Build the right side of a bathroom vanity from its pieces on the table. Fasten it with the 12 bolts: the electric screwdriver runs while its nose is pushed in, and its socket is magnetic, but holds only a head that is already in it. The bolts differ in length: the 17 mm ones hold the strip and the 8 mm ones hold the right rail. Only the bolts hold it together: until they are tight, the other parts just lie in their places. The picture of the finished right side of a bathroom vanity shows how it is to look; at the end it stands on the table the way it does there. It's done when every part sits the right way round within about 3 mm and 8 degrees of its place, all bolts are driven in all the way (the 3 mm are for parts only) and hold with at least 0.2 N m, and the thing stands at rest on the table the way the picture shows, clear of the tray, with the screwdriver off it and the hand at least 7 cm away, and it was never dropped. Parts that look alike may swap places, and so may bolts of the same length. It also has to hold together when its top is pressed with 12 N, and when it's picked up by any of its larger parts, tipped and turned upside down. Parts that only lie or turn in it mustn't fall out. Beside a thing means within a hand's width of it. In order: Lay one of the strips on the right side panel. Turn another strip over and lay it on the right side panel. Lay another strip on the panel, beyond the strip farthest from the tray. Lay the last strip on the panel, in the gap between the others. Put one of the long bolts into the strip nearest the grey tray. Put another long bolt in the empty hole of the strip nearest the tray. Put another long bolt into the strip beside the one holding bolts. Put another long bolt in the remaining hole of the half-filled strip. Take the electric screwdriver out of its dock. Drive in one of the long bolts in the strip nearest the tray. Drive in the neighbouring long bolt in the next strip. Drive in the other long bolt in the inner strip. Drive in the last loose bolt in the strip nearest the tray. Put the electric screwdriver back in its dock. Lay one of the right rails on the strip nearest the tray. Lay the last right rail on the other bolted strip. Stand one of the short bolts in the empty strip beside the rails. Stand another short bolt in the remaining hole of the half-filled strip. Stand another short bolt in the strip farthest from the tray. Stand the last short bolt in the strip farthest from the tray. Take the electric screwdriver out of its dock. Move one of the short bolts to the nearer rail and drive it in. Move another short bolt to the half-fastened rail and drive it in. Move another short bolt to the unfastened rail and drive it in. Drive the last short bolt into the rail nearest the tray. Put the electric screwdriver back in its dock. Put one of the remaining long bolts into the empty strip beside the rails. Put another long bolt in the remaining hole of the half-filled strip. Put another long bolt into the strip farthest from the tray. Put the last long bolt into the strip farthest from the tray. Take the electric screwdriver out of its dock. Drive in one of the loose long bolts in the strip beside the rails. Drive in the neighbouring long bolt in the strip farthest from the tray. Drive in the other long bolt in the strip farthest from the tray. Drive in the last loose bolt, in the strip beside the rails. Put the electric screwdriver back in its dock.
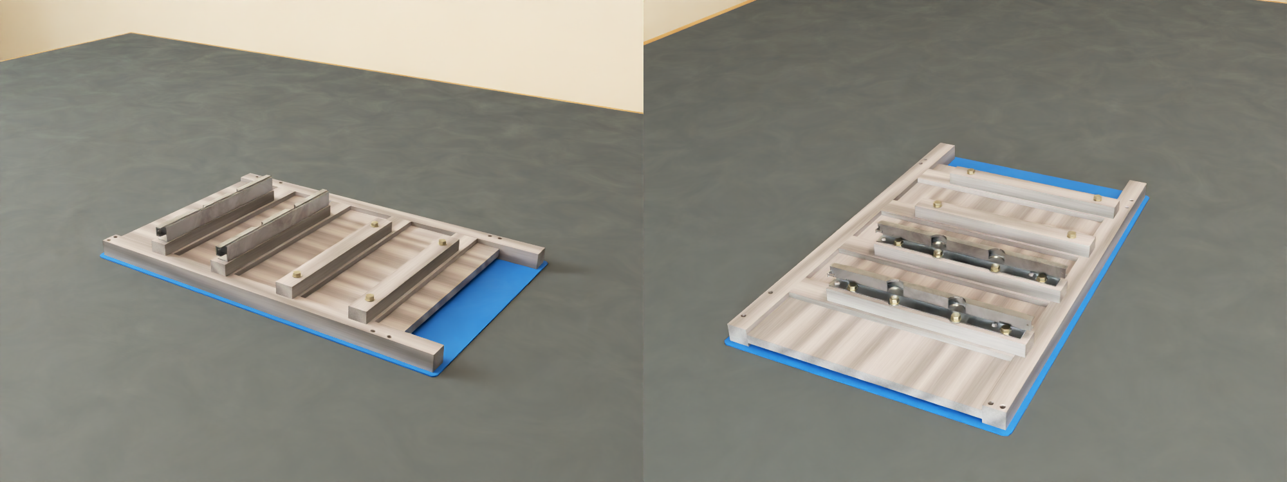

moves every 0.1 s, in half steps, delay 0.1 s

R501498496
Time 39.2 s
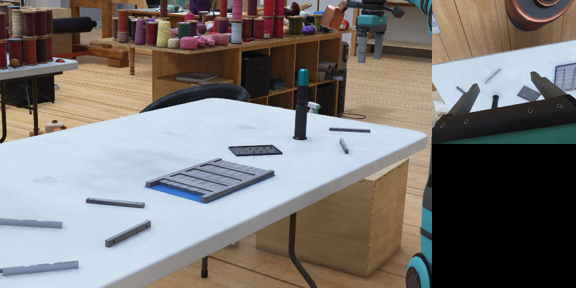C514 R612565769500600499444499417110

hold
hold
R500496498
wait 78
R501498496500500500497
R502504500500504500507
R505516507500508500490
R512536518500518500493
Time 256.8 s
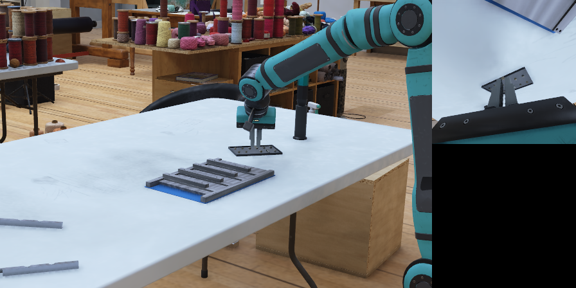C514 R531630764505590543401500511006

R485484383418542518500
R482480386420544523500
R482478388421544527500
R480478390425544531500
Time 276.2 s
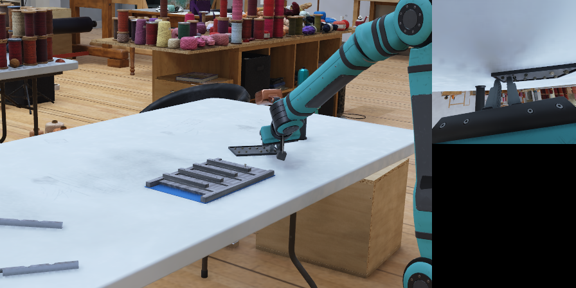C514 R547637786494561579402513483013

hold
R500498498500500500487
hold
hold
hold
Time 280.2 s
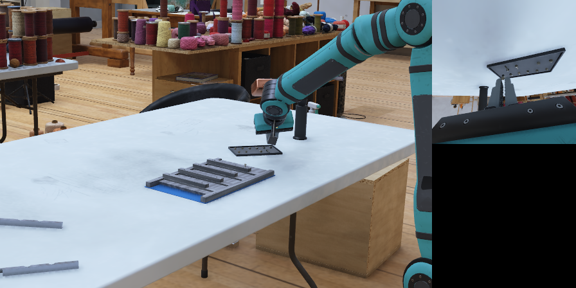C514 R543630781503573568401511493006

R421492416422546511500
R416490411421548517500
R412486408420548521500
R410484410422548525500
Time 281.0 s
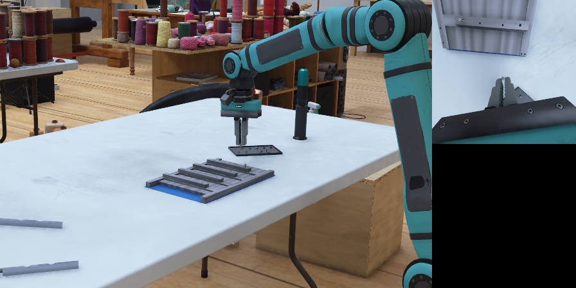C514 R518627755501600491407504536006

R415492429441544542500
R435508448455534534500
R458522468470524522500
R480524483
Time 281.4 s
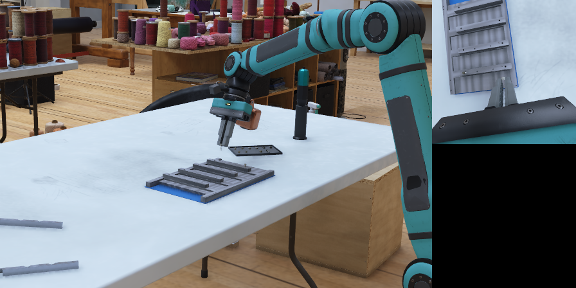C514 R505626743475589463417500556006

hold
R499506496
hold
R500500498
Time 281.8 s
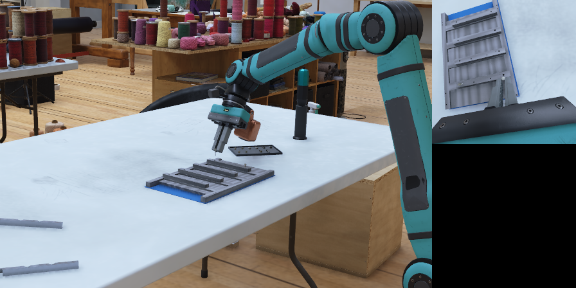C514 R502629741469585458420501560006

hold
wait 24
R499498496
R497500493500500502500
R496502489
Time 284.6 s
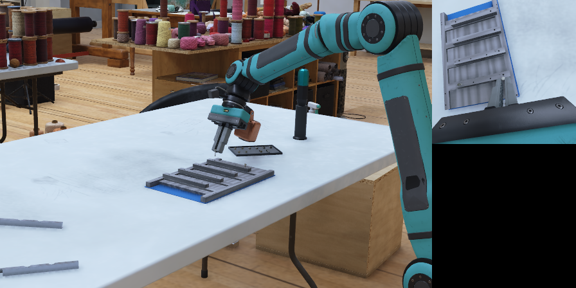C514 R502629741469586458420501560006

R496504487
R496506487
R496506489
R495506491
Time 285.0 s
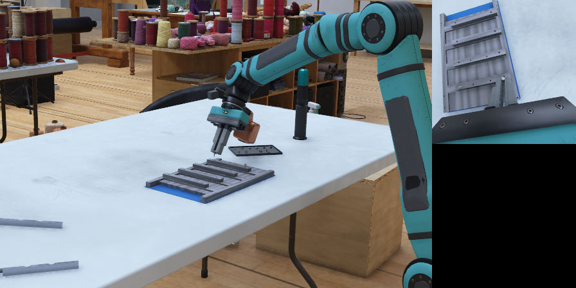C514 R501630740468585458420500560006

R497504493
R499502496
R500502498
hold
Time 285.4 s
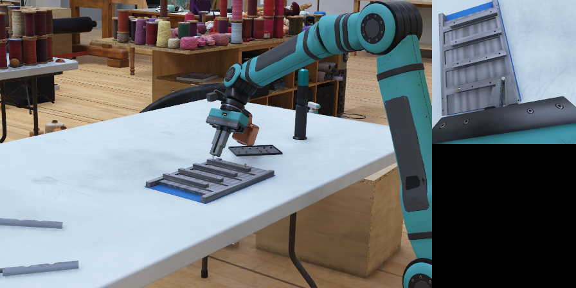C514 R501632739468585458420500560006

hold
R500500498
R500502498
R500504498
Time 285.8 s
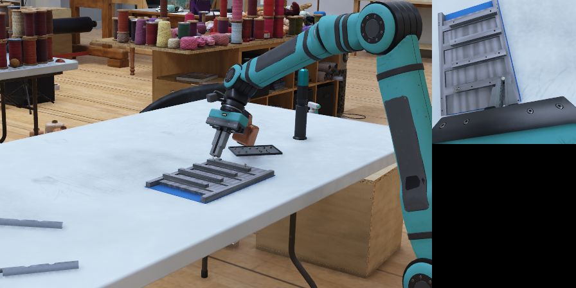C514 R501632739468585458420500560006

R500504498
R500504498
R500504498
hold
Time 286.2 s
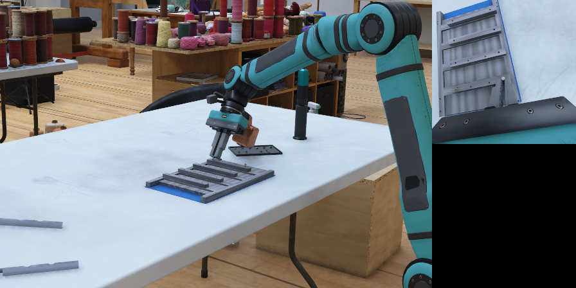C514 R501633739468585458420500560006

hold
hold
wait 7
R500498498502500500515
R500498498502500500505
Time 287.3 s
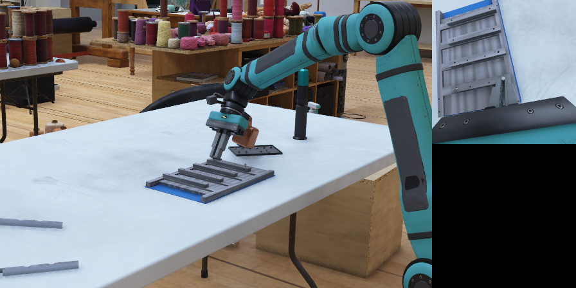C514 R501634739468585458420500560006

hold
hold
hold
hold
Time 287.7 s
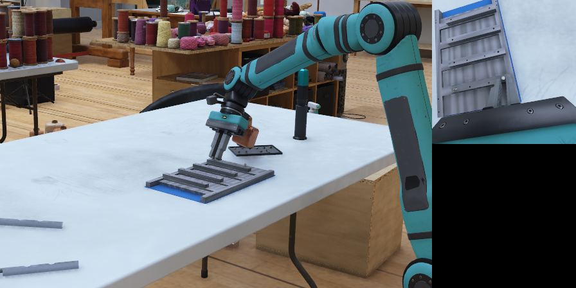C514 R501634739468585459420500560011

R502494498
R502486498500500500504
R500476498500500500503
R500468498
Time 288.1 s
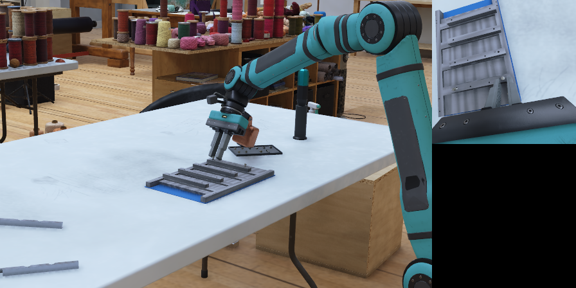C514 R501633739468585459420500560015

R500468498
R500472498
R500480498
R500486498500500500504
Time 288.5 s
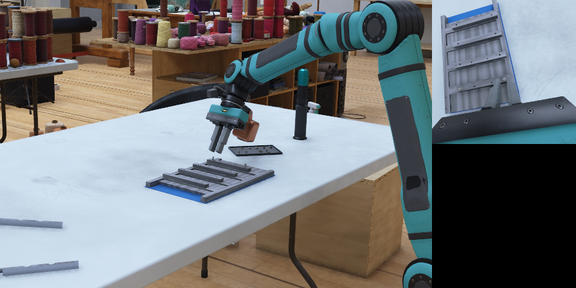C514 R501629739468585459420500561014

hold
R500496498500500500497
hold
hold
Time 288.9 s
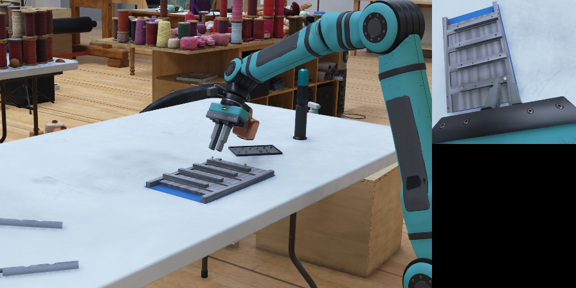C514 R501628739468585459420500561015

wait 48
R502494498
R506484503503498496500
R514472512507494493500
R534476533521482483500
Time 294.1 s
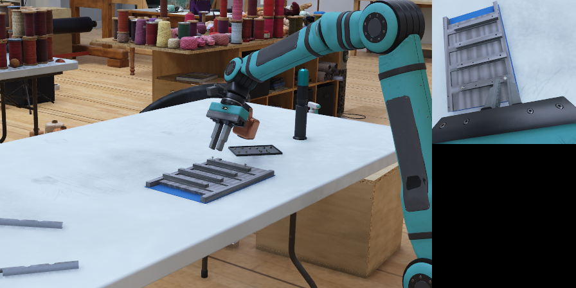C514 R501627740469586459420500560015

R556488557537470471500
R575504578552460463500
R588510592561454458500
R593512599566452461500
